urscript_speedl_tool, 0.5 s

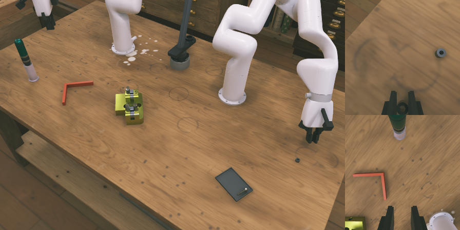R -514 658 1172, 0 100 1, -11 -1 99, 23. L 545 899 753, 0 90 -43, -100 0 0, 15. Camera 947, 0 72 69, 100 -1 0

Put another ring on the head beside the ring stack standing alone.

speedl(in_tool([0.000, 0.000, 0.000, 0.00, 0.00, 0.00]), a=5) # right
rq_move(188) # right
speedl(in_tool([0.014, 0.000, -0.033, 0.00, 0.00, 0.00]), a=5) # left
rq_move(233) # left
